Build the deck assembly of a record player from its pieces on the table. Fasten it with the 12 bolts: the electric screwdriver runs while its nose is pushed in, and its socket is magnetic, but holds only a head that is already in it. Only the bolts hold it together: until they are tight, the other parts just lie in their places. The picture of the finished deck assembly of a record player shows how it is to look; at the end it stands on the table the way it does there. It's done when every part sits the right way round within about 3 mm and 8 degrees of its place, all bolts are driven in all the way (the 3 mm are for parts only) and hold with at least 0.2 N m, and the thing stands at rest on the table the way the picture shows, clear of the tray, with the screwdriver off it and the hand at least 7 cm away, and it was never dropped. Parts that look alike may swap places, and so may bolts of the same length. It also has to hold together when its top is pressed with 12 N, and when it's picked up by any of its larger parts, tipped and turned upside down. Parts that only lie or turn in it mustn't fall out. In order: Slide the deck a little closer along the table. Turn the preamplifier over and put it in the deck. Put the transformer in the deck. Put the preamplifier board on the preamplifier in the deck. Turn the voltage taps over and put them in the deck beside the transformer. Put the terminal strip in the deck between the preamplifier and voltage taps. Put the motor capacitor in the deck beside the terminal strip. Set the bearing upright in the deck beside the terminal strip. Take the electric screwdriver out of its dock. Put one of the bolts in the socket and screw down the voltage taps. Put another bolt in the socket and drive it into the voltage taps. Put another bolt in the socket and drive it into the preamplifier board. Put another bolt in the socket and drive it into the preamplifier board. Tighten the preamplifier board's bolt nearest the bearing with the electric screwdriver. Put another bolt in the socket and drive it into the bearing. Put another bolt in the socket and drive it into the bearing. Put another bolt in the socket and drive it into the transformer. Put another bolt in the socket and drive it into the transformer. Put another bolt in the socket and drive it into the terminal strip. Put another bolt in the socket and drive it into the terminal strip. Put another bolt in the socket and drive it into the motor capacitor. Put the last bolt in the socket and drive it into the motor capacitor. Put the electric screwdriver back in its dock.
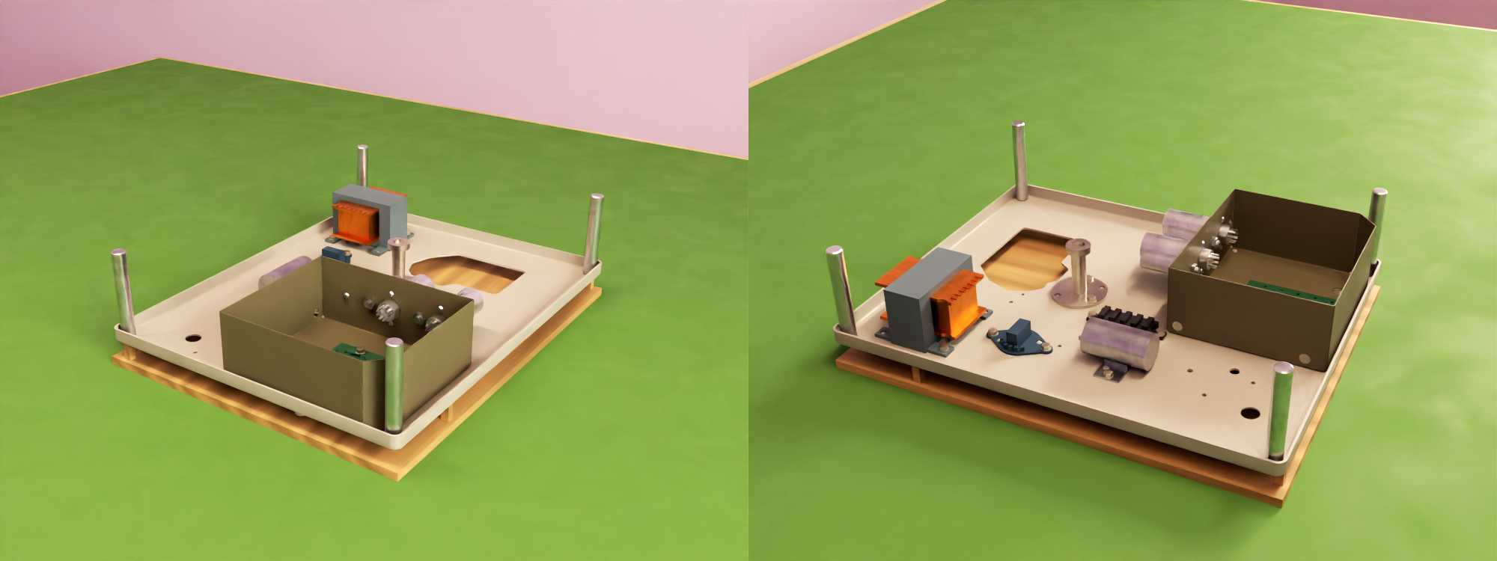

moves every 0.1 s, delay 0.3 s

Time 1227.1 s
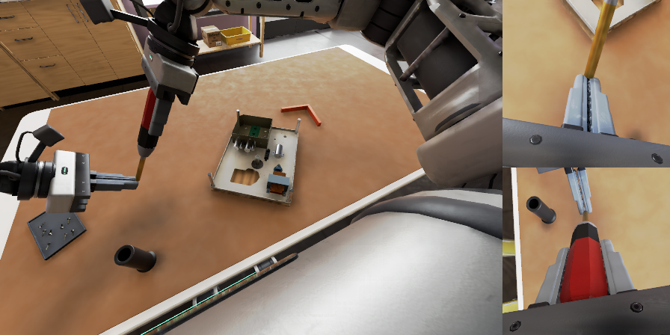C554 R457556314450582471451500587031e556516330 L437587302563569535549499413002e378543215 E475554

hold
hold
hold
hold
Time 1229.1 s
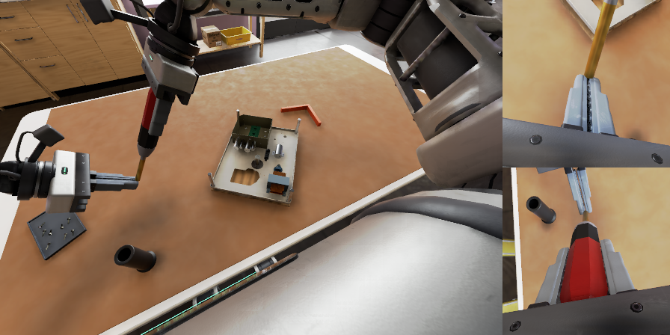C554 R457556314450582471451500587031e556516330 L437587302563569535549499413002e378543215 E475554

hold
hold
L503498501501500499515
L503498501501500499509
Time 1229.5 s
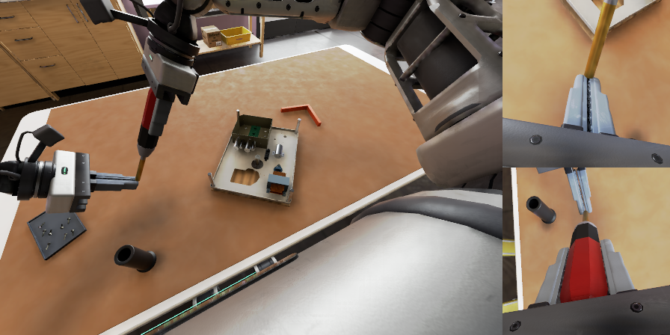C554 R457556314451582471451500587031e556516330 L437587302563569535549499413002e378543215 E475554

R498502499500500501500
hold
R503496501 L496497498499500500500
R507491505 L488492494499499501500
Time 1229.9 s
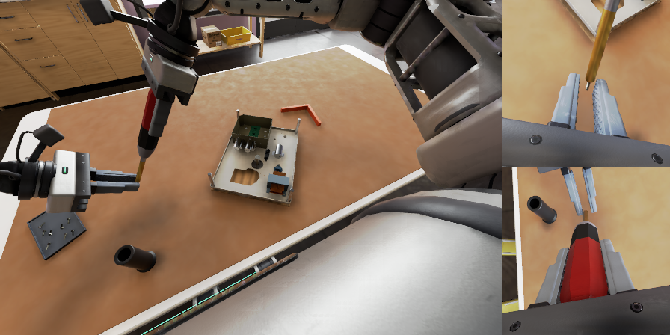C554 R457557313450582471451500587031e556516330 L438587302564568535549500413011e378543215 E475554

R514490513501500498500e511492497 L477495490496493503503
R523494524503500496500 L468506487490485505500
R530498532504500493500 L460516486485479507500
R533499538505500491500 L455520486482476509500e499487487
